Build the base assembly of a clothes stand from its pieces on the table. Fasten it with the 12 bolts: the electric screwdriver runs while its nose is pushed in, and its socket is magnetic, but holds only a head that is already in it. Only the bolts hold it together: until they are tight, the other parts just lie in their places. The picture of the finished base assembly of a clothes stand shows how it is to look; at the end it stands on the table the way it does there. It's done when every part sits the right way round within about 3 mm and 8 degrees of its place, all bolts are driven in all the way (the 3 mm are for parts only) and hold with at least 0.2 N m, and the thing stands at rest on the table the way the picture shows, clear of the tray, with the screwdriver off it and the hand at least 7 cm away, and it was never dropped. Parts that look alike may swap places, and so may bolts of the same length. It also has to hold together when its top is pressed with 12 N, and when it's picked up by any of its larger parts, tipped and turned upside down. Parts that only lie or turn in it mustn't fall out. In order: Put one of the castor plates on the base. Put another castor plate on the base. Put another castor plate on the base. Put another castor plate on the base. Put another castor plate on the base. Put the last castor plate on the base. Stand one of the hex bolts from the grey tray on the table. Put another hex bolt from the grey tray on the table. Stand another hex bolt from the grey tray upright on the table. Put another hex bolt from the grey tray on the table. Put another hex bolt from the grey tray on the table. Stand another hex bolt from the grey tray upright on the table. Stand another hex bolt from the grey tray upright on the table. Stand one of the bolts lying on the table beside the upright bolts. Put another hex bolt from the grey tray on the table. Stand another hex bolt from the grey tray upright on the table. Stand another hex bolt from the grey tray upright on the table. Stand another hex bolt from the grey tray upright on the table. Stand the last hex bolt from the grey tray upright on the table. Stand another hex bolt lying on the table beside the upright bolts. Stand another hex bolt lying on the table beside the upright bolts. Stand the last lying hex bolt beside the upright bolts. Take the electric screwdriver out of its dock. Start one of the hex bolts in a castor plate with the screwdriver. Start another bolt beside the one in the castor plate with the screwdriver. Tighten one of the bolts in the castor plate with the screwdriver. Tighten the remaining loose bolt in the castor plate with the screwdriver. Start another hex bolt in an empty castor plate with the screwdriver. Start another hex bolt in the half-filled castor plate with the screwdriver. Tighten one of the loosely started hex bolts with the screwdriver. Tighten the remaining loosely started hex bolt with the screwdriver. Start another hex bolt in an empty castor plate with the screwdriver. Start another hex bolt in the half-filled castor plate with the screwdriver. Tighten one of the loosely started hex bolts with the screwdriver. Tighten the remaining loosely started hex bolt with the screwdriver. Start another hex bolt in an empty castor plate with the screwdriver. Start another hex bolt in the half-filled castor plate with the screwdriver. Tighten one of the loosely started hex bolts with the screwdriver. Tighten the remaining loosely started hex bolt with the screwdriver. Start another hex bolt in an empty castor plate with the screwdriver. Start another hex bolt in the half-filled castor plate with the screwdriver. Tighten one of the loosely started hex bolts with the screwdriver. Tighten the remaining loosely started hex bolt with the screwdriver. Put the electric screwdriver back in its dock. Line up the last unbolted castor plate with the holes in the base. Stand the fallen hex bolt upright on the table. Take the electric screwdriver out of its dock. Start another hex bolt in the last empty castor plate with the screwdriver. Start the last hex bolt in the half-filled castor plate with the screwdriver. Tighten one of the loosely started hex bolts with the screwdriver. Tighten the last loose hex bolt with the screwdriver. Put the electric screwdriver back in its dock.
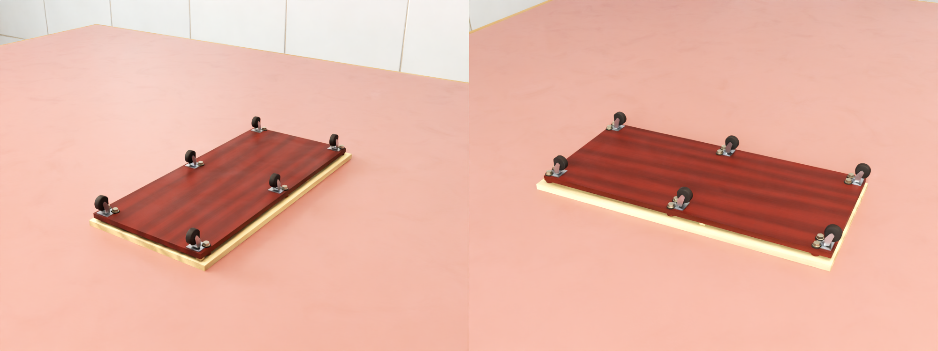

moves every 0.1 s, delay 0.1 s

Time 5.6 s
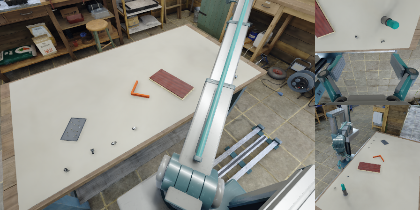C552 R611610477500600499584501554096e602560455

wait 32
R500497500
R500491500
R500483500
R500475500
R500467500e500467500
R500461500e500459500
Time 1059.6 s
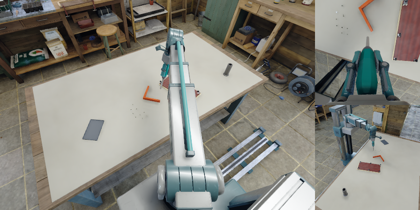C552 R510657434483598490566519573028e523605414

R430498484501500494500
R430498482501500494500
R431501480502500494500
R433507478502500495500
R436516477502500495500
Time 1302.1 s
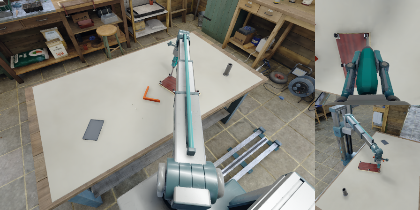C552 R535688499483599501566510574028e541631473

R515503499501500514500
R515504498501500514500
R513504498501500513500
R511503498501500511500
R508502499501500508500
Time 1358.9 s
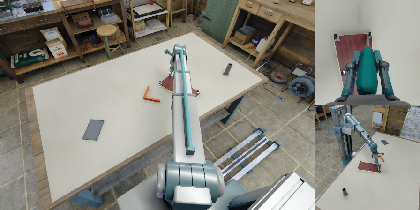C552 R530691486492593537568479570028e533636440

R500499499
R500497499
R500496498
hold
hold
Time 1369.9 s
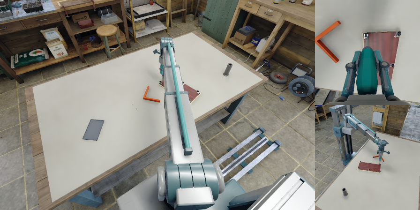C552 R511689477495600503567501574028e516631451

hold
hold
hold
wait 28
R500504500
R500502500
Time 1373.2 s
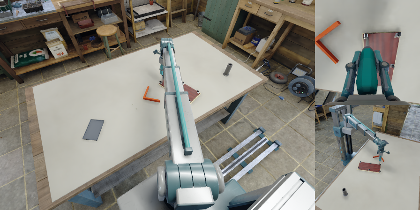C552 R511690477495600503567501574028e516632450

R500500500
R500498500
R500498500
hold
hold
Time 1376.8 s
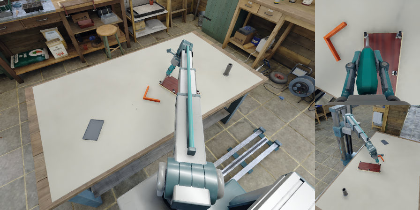C552 R523690477460592502562525575028e544636451

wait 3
R499498500500500499500
R495494499500500495500
R489490498500500489500
R480487496500500483500
R474488495500501480500
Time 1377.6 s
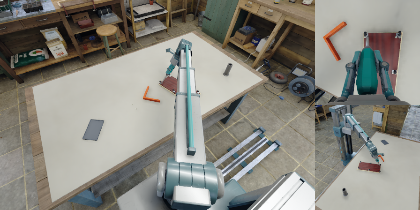C552 R522689477464593502563522575028e541634450

R471491495500501480500
R472495496500501482500
R476498497500500485500
R482500498500500488500
R489502499
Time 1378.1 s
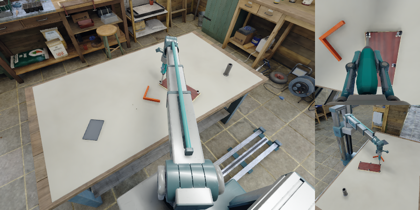C552 R512686475489599503567506574028e519629449

R495504499
R498505500
R499506500
R499507500
R500508500
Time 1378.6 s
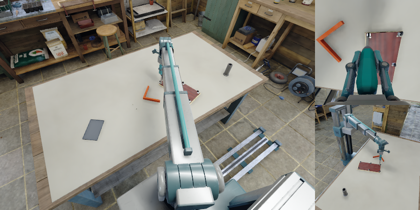C552 R509688475495600503567501574028e514630448

R500509501
R499509501
hold
hold
hold
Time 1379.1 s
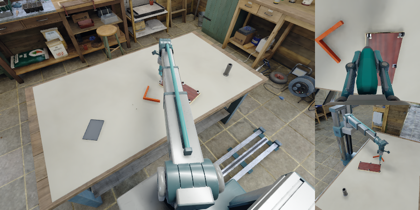C552 R509690475495600502566501575028e514632449

hold
hold
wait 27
R500503500
R500500500
R500498500
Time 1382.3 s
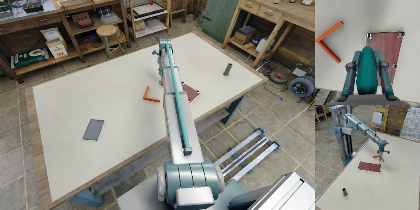C552 R509690476495600502567501574028e513632449

R500498500
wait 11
R500501500
hold
R500501497502500501500
R501501494505500502500
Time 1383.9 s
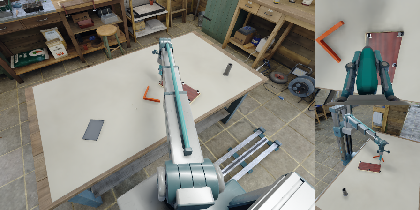C552 R509689475495600503567501574028e514631448

R500501490509500501500
R498502487512501499500
R498502485513501499500
R499503484514501500500
R502504485514500502500
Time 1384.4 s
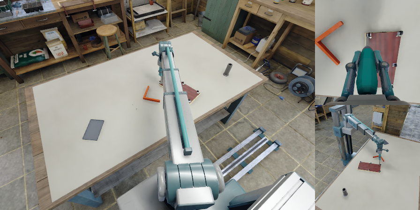C552 R509689471496599514568492573028e513631438

R503505485514500503500
R503505486513500503500
R503505488511500502500
R502504491509500502500
R501503494506500501500
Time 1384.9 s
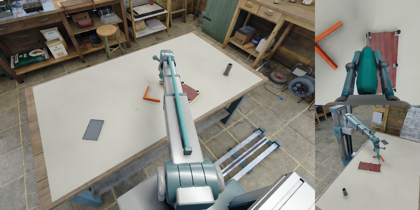C552 R510690465493594532568481571028e516635422

R501501496
R501500498
R501498498
R501497498
R501496498500500500500
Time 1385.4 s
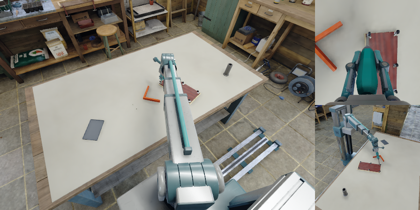C552 R511691463492592538568478569028e517636417

hold
hold
hold
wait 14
R500497499
R501488497
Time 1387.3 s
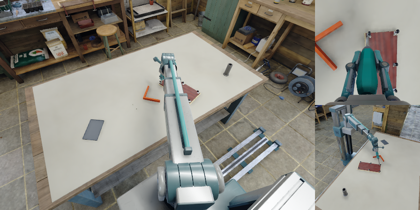C552 R511690463492592537568478570028e517635416

R504477497499500500500
R512466499497500500500
R522459503494500500500
R534458508491499499500
R544462513490499499500
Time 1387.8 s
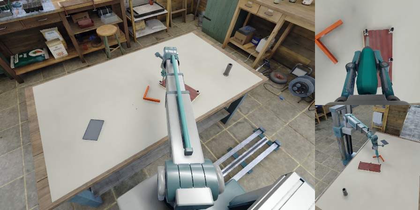C552 R515680463492594534568480570028e519628417

R552471516488499499500
R557481517488500499500
R560490517487500498500
R561498517487500498500
R559504517488500498500
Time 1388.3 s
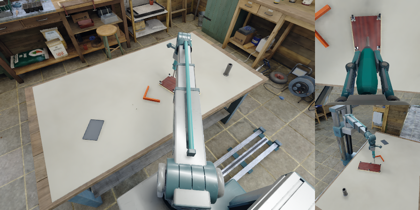C552 R535671469493598518568491573028e536616432

R556509516489500499500
R549515514491500499500
R539519511493500499500
R528522508495500499500
R519521505496500499500
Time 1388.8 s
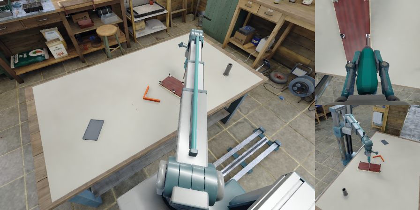C552 R555675475494600505568500574028e553618446

R511514503
hold
R501502500500500500500
hold
hold
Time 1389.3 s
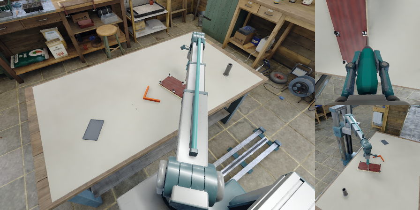C552 R559680476495600502567502574028e557623450

R500499500
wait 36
R499504499
R499510497
R497515496
R497516496
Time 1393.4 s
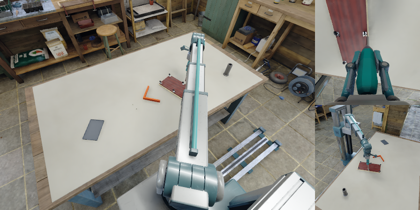C552 R559682476495600502567502574028e557624449

R497513497
R498510499
R499508500
R499506500
R499506500
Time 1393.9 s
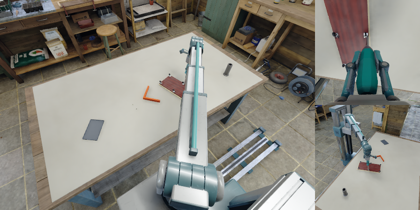C552 R558687475495600502567502574028e556629448

R500507500
R500508500
R500511500
R500510501
hold
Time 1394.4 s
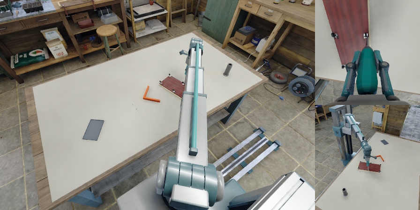C552 R558689475495600503567502574028e556631449

hold
hold
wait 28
R500504500
R500502500
R500499500
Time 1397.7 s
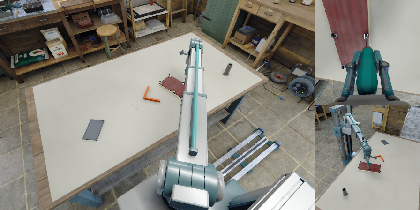C552 R558689475495600503567502574028e556632449

R500498500
R500498501
hold
hold
hold
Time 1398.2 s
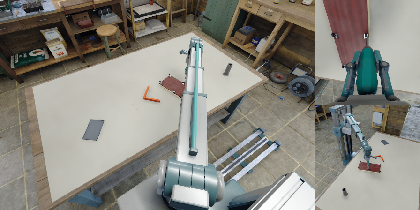C552 R558688475495600502567502574028e556631449

hold
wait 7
R501501500
R502501499501500501500
R504501499501500503500
R507501499501500506500
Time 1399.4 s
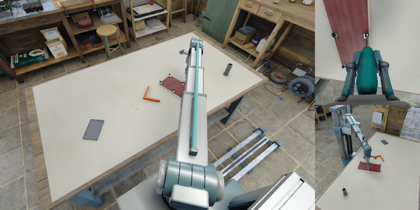C552 R558689475494600502567502574028e557631449

R511502501499499509500
R514502503497499512500
R515503503497499513500
R515503501499500513500
R515504499501500514500
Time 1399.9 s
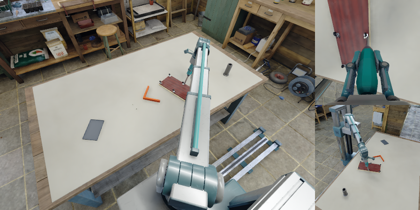C552 R562689476480598500566513574028e566632450

R514504498502500514500
R514504498501500513500
R512504499501500511500
R509503499501500508500
R506502500501500506500
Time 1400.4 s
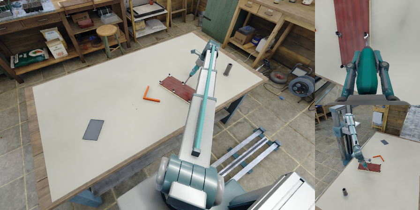C552 R568691475463593502563523574028e580635450

R504500500
R502499500500500502500
R502497500
R502496500
hold
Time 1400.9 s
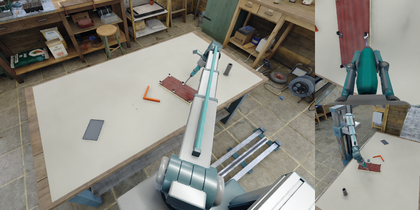C552 R569691475460591502562525575028e584637450

R501497500
hold
hold
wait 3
R498497499500500497500
R493493499500500493500
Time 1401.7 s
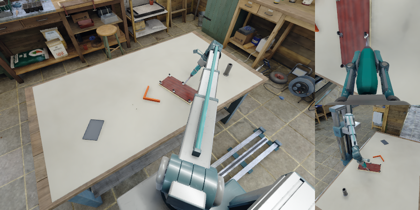C552 R570690475459591502562525574028e585636450

R486489497500500487500
R479486495500501482500
R474488494500501480500
R472491495500501480500
R474495496500500483500
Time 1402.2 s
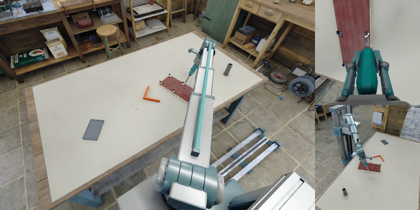C552 R564687474475597502565515574028e572630448

R478498497500500486500
R484500498500500490500
R491503498
R496505499
R499506500500500499500
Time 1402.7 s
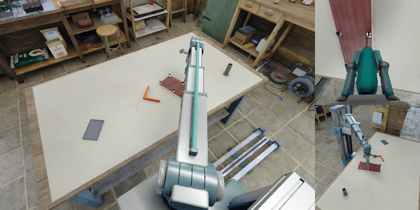C552 R556686472494600503567502574028e555628446

R500506501
R500507501
R499508501
R499509500
R499511500
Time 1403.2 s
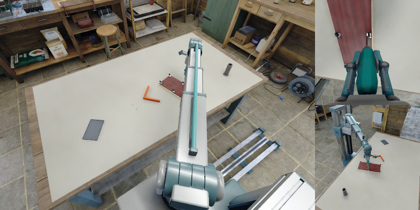C552 R556688473495600503567502574028e555630446

hold
hold
hold
hold
hold
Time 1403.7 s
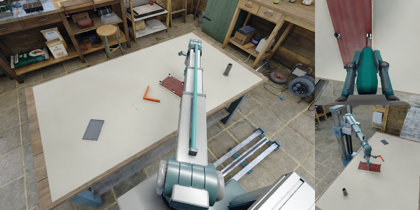C552 R556690473495600503567501574028e555632446

hold
hold
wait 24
R500504501
R501501501
R501498501
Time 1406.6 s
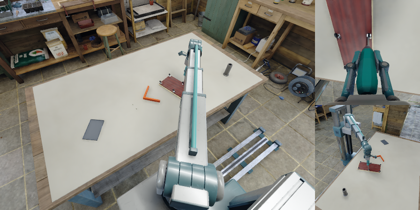C552 R556689473495600503567501574028e555632446

R501497501
R500498500
hold
R500500500
hold
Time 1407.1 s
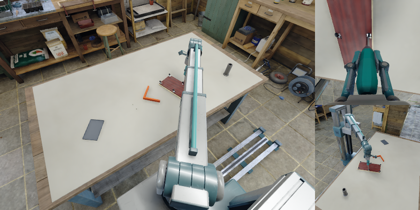C552 R556688473495600502567502574028e555631446

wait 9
R501500499501500500500
R501501497503500501500
R501501494506500501500
R500501489510501499500
R498502486513501498500
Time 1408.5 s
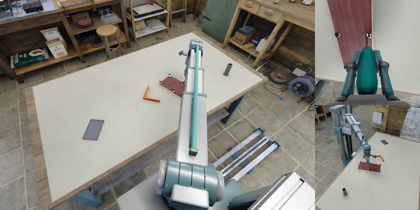C552 R556689472494600506567500574028e555631444

R498502484514501498500
R500503485514500500500
R502504485514500501500
R503505485514500502500
R503505487513500502500
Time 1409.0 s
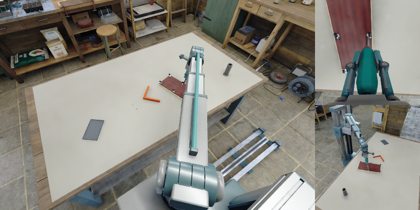C552 R556689466494597525568486572028e554633429

R503505489511500502500
R502504492508500502500
R502503495506500501500
R501501497
R501500498
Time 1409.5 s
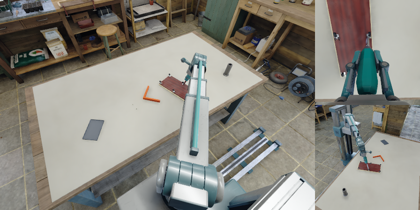C552 R557691461491592537568478570028e556636416

R501498499
R501497499
hold
R500498499
hold
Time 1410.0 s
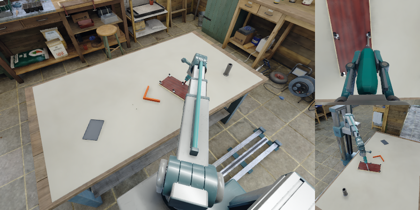C552 R557690461491592538568478570028e557636415

hold
hold
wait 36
R501496499500501500500
R505489499499502501500
R512481501499504501500
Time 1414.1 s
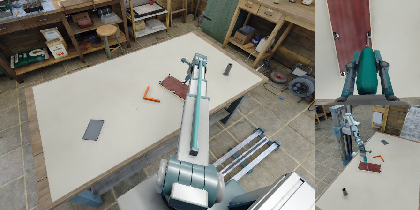C552 R557690461492592538568478570028e556636415

R525476508497508501500
R538475517496513502500
R548476524493518503500
R554476529492521503500
R557476529491524503500
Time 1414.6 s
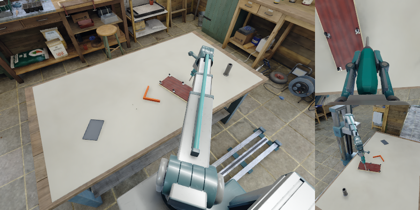C552 R569681466494594534578483560028e564628420

R558475530491526503500
R559475530491528503500
R559475530490529504500
R558475531490529504500
R558476531490529504500
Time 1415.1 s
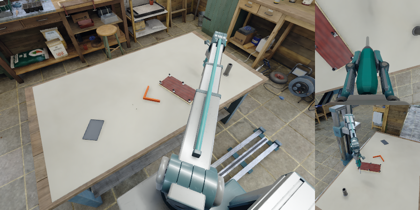C552 R592672478500598522595493529028e581618439

R557477532490529504500
R558477532490528504500
R559477532490527503500
R558478531491526503500
R555479528492523503500
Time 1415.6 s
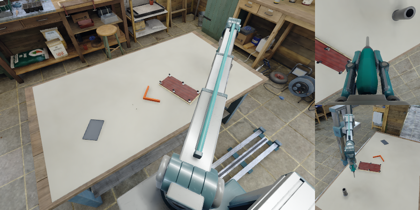C552 R614663490501600508600500491028e602609461

R549481525493520503500
R543483521495516502500
R535486517496512501500
R522491511
hold
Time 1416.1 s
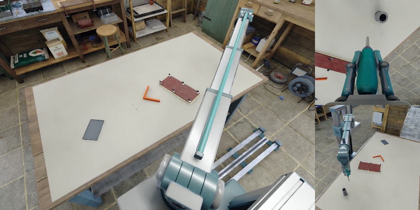C552 R632657500499600499595501467028e621602476

R504498502
hold
hold
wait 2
B500493500
B499478500
